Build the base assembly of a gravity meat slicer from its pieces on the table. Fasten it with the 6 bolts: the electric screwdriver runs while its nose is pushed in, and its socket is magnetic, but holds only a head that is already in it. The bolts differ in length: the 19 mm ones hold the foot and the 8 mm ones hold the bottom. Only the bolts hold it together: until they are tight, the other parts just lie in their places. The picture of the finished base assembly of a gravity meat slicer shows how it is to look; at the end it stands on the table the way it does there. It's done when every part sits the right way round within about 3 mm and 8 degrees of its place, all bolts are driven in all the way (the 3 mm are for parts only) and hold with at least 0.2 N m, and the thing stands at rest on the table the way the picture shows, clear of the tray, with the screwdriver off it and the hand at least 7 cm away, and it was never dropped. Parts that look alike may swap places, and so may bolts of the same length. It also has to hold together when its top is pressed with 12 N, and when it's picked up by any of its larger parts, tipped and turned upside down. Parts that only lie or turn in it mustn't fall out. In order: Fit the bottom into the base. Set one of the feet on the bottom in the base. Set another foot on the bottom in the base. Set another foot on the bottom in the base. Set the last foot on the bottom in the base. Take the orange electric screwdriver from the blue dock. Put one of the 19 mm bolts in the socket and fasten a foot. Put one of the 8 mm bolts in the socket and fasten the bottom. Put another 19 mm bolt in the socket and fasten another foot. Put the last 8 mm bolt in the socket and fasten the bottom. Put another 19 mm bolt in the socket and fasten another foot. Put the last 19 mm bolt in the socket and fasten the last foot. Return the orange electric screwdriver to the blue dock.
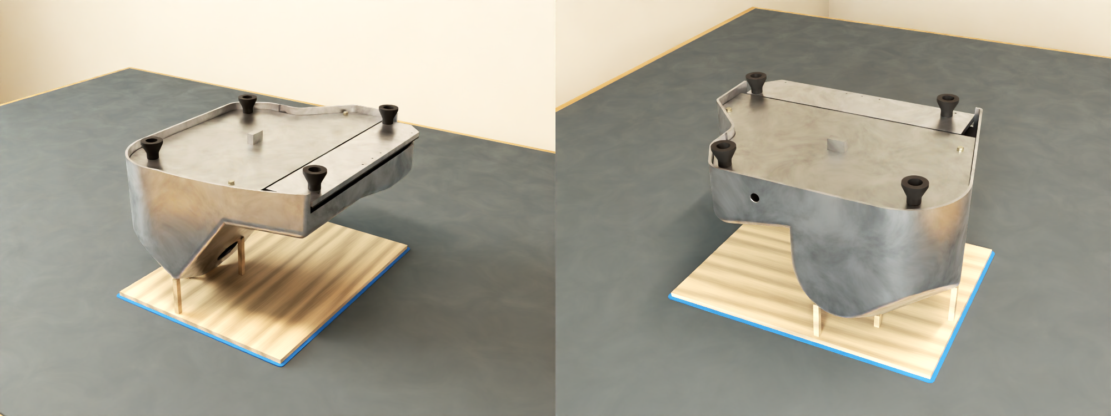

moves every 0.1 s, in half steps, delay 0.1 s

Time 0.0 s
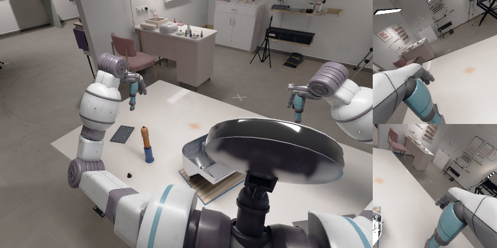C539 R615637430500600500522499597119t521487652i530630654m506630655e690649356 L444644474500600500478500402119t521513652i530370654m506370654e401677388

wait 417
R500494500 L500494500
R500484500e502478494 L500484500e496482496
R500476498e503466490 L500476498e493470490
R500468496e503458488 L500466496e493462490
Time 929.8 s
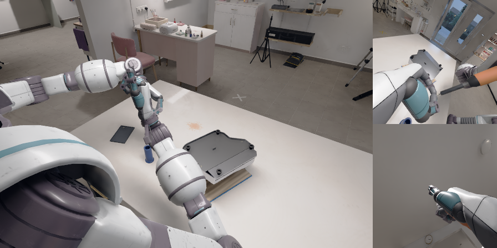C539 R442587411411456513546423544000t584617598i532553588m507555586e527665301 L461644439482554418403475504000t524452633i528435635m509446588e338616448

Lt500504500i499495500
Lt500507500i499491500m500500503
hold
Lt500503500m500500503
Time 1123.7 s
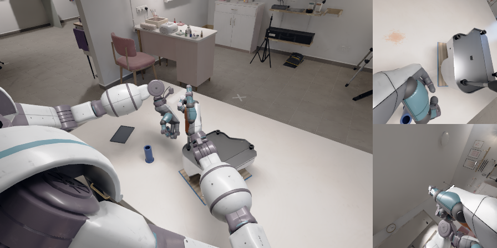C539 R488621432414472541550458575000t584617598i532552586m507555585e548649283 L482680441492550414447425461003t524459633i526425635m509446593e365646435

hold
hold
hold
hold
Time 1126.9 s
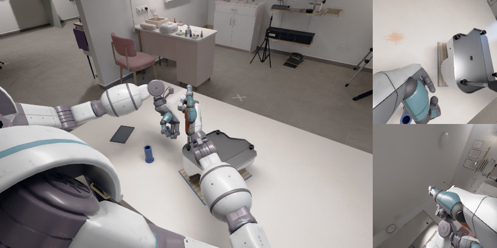C539 R488621432414471541550458575000t584617598i532552586m507555585e548649283 L482680441492550414447425461003t524459633i526425635m509446593e365646435

hold
hold
hold
hold
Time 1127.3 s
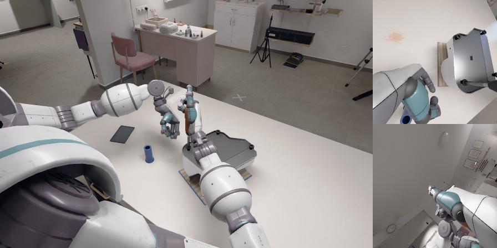C539 R488621432414471541550458575000t584617598i532552586m507555585e548649283 L482680441492550414447425461003t524459633i526425635m509446593e365646435

hold
hold
hold
hold
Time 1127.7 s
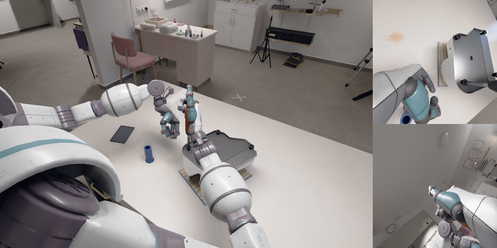C539 R488621432414471541550458575000t584617598i532552586m507555585e548649283 L482680441492550414447425461003t524459633i526425635m509446593e365646435

hold
hold
hold
hold
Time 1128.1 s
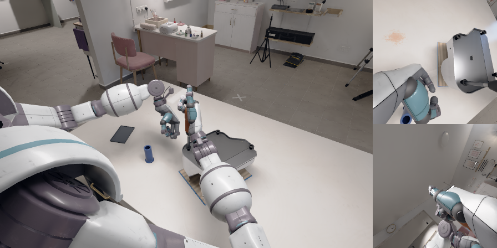C539 R488621432414471541550458575000t584617598i532552586m507555585e548649283 L482680441492550414447425461003t524459633i526425635m509446593e365646435

hold
hold
hold
hold
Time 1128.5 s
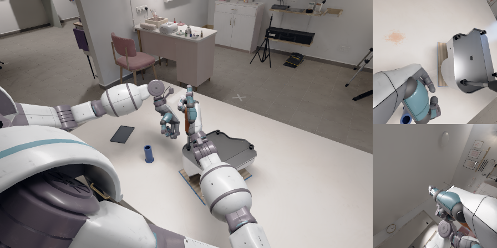C539 R488621432414471541550458575000t584617598i532552586m507555585e548649283 L482680441492550414447425461003t524459633i526425635m509446593e365646435

R500502500
R500508500
R500512500
R500510500
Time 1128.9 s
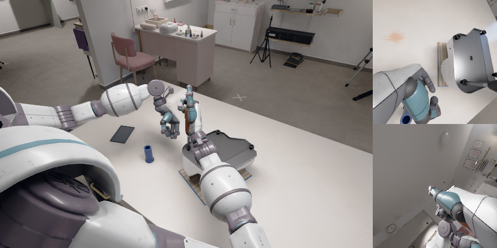C539 R488621432414471541550457575000t584617598i532552586m507555585e548649283 L482680441492550414447425461003t524459633i526425635m509446593e365646435

L500500502
R502508500
hold
Rm500501495
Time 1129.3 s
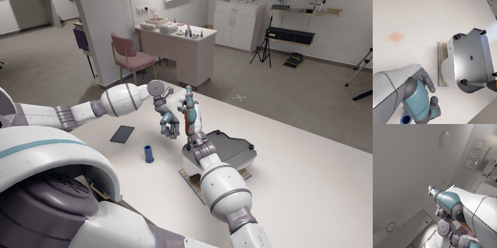C539 R488622432413472541550457575000t584617598i532552586m507555585e548649282 L481680441492550414447425461003t524459633i526425635m509446593e365646435

hold
R502508502
hold
hold
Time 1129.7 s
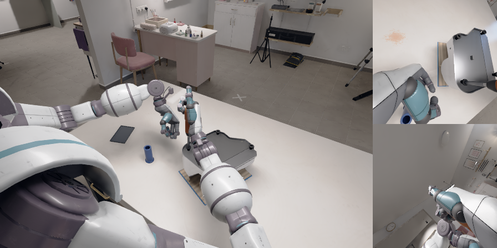C539 R488622432413473541550457576000t584617598i532552586m507555585e548649283 L481680441492550414447425461003t524459633i526425635m509446593e365646435

R502506500
R502508500
hold
hold
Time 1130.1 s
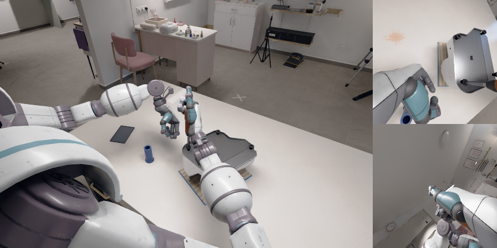C539 R488623432413473541550457576000t584617598i532552586m507555585e548649282 L481680441492550414447425461003t524459633i526425635m509446593e365646435

hold
R502508500
hold
hold
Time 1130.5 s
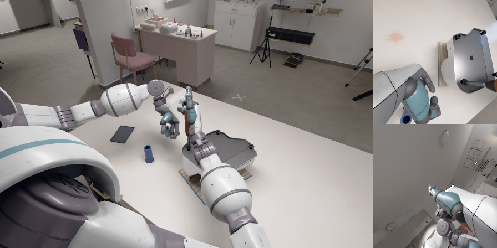C539 R488623432413473541550457576000t584617598i532552586m507555585e548649282 L481680441492550414447425461003t524459633i526425635m509446593e365646435

R502508502502500504500
hold
R502508500
hold
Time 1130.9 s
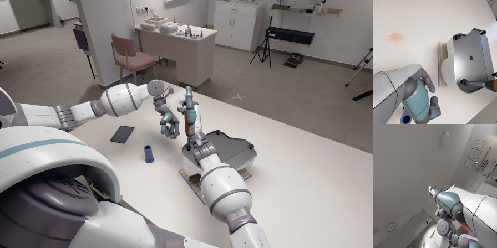C539 R488623432413472541550457575000t584617598i532552586m507555585e548649283 L481680441492550414447425461003t524459633i526425635m509446593e365646435

hold
hold
R502510502
hold
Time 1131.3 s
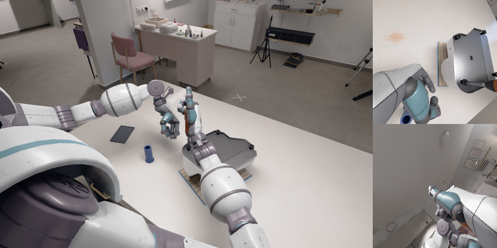C539 R488623432413472541550457575000t584617598i532552586m507555585e548649283 L481680441492550414447425461003t524459633i526425635m509446593e365646435

hold
hold
R504508500502500506500
hold
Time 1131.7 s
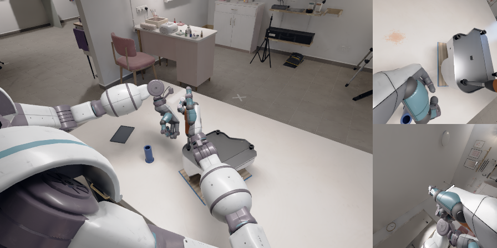C539 R488623432413473541549457575000t584617598i532552586m507555585e548649283 L481680441492550414447425461003t524459633i526425635m509446593e365646435

R502510500
hold
hold
R502508502500500504500
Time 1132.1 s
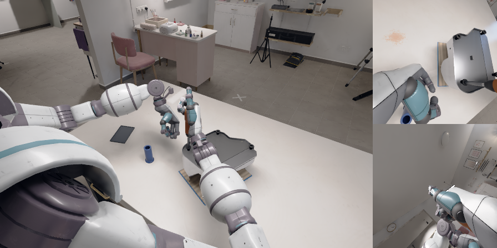C539 R488623432413472541550457575000t584617598i532552586m507555585e547649283 L481680441492550414447425461003t524459633i526425635m509446593e365646435

R502510502
hold
hold
hold
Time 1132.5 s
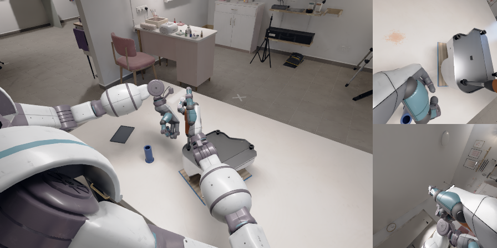C539 R488623432413472541550457575000t584617598i532552586m507555585e548649283 L481680441492550414447425461003t524459633i526425635m509446593e365646435

hold
hold
R502510500
hold
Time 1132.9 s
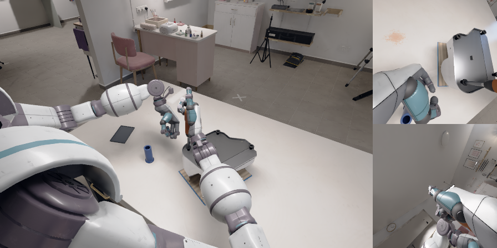C539 R488623432413472541550457575000t584617598i532552586m507555585e548649283 L481680441492550414447425461003t524459633i526425635m509446593e365646435

hold
R502510502
hold
hold
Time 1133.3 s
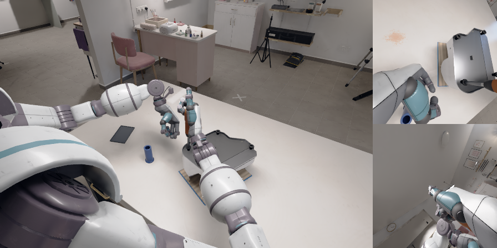C539 R488624432413472541550457575000t584617598i532552586m507555585e547649283 L481680441492550414447425461003t524459633i526425635m509446593e365646435

R504510500
hold
R502510502
R502512502
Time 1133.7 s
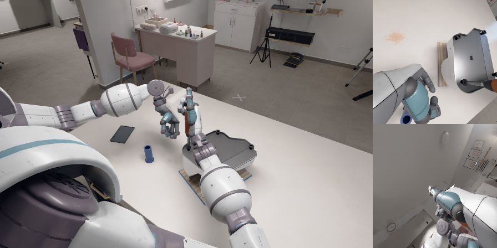C539 R488624432413472541550457575000t584617598i532552586m507555585e548649283 L481680441492550414447425461003t524459633i526425635m509446593e365646435

hold
R502510500
Ri500501496
Ri500501495
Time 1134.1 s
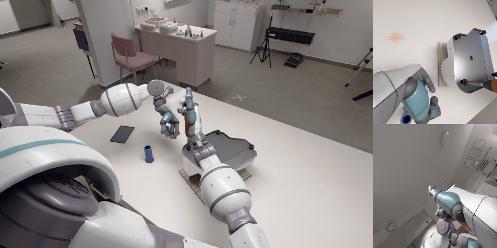C539 R488624432413472541549457576000t584617598i532551586m507554585e548649283 L481680441492550414447425461003t524459633i526425635m509446593e365646435

hold
hold
hold
hold
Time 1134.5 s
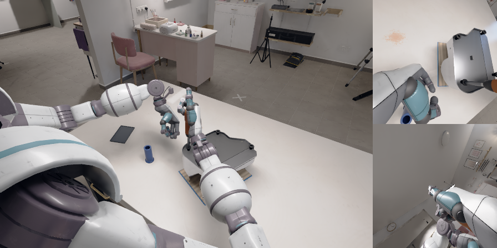C539 R488624432413472541549457575000t584617598i532551585m507555585e548649283 L481680441492550414447425461003t524459633i526425635m509446593e365646435

hold
hold
hold
hold
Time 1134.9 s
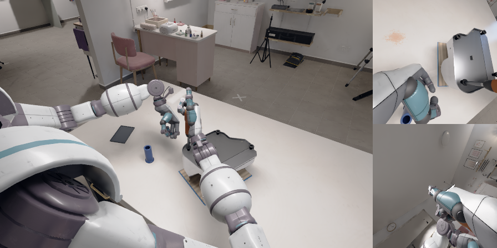C539 R488624432413472541549457575000t584617598i532551585m507555585e548649283 L481680441492550414447425461003t524459633i526425635m509446593e365646435

hold
hold
hold
hold
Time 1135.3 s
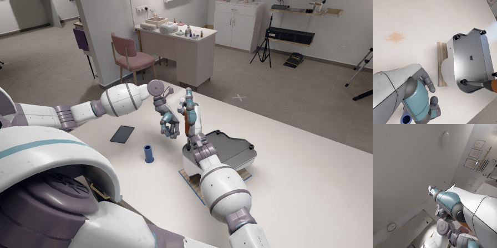C539 R488624432413472541549457575000t584617598i532551585m507555585e548649283 L481680441492550414447425461003t524459633i526425635m509446593e365646435

hold
hold
hold
hold
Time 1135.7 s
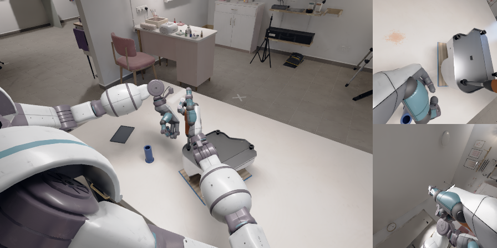C539 R488624432413472541549457575000t584617598i532551585m507555585e548649283 L481680441492550414447425461003t524459633i526425635m509446593e365646435

hold
hold
hold
hold
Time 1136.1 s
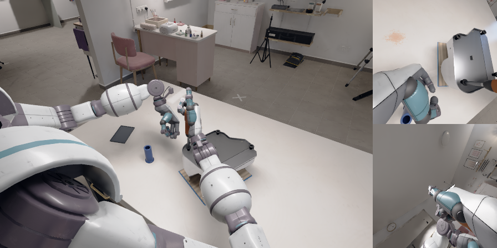C539 R488624432413472541549457575000t584617598i532551585m507555585e548649283 L481680441492550414447425461003t524459633i526425635m509446593e365646435

hold
hold
hold
hold
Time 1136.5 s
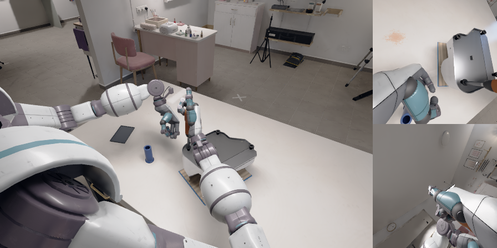C539 R488624432413472541549457575000t584617598i532551585m507555585e548649283 L481680441492550414447425461003t524459633i526425635m509446593e365646435

hold
hold
hold
hold
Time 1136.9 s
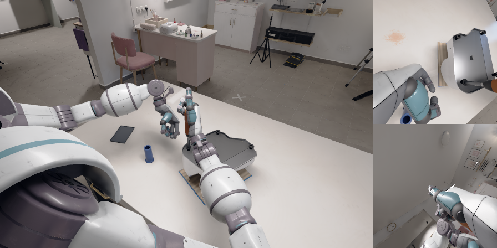C539 R488624432413472541549457575000t584617598i532551585m507555585e548649283 L481680441492550414447425461003t524459633i526425635m509446593e365646435

hold
hold
hold
hold
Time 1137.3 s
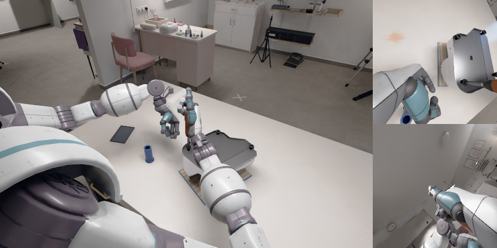C539 R488624432413472541549457575000t584617598i532551585m507555585e548649283 L481680441492550414447425461003t524459633i526425635m509446593e365646435

hold
hold
hold
hold
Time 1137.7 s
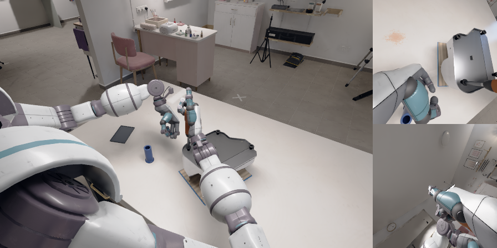C539 R488624432413472541549457575000t584617598i532551585m507555585e548649283 L481680441492550414447425461003t524459633i526425635m509446593e365646435

R504506502
R504502502
R502494502
R502486500
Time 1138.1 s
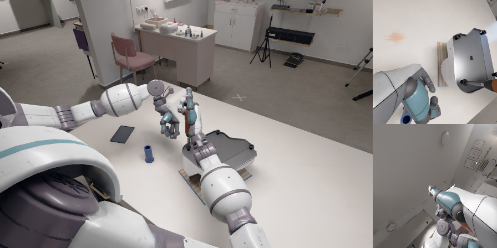C539 R488623432413472541550457575000t584617598i532551585m507555585e548649283 L481680441492550414447425461003t524459633i526425635m509446593e365646435

R502480500
R500468498
R498462498
R498468498
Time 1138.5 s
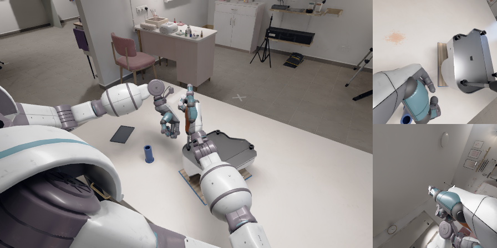C539 R489619432414470541551457575000t584617598i532551585m507555584e548649283 L482679442492550414447425461003t524459633i526425635m509446593e365645436

R500476500
R500484500
hold
hold
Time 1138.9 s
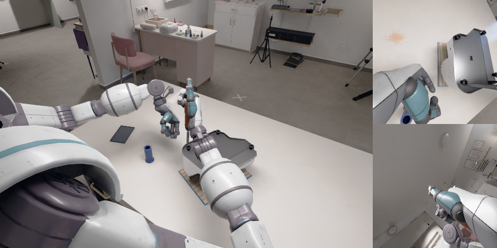C539 R488613432414470541551458575000t584617598i532551585m507554584e549648283 L482680442492550414447425461003t524459633i526425635m509446593e365645435

hold
hold
hold
hold
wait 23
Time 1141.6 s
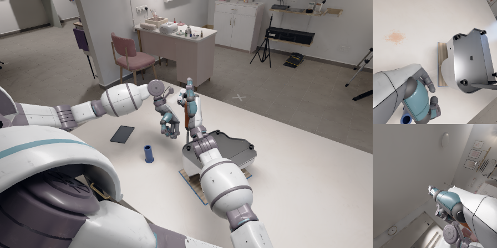C539 R488613432414469541551458575000t584617598i532551585m507554584e548648283 L482680442492550414447425461003t524459633i526425635m509446593e365646435

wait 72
R500494500 L504494496496500502500
R500490500 L507488492492500504500
R502484498 L513480485489498509500e520492507
R508482494500502498500 L517474479483496513500
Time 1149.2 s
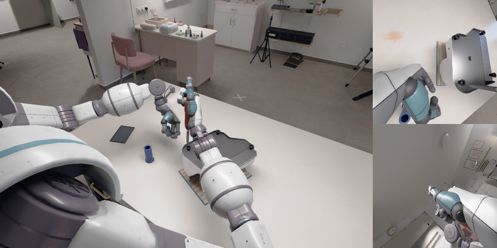C539 R488612432414469541551458575000t584617598i532551585m507554584e549648283 L483678440491547412449422464003t524459633i526425635m509446593e367645436

R515480485500504498500 L526466470477496515500
R524482474498506498500 L532462460471494518500
R538486464498510498500 L537460456467494520500e549484509
R547490451500512498500 L537460458467494520500e545476515
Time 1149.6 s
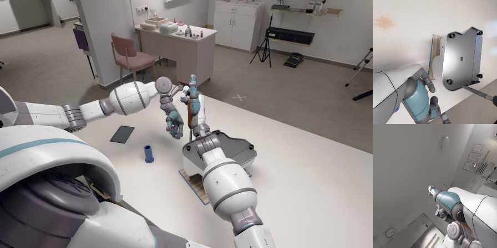C539 R493608428415470544553458573000t584617598i532551585m507555584e550647279 L488670433491528404460411478003t524459633i526425635m509446593e375645436

R559496442500514498500 L532466466473496518500e537476514
R566504436500516498500 L526478470479496513500e529482512
R566508432500516498500 L521482479485496509500
R564512434500516498500 L513490485488498507500
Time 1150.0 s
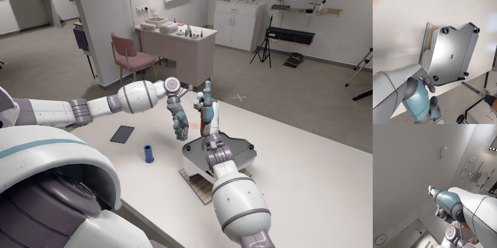C539 R504608418420471552560457568000t584617598i532551585m507554584e549645263 L495663426492510401471405493003t524459633i526425635m509446593e383640439

R557516444500514498500 L507496492
R547520455500512498500
R536524466500508498500
R526526474500506498500
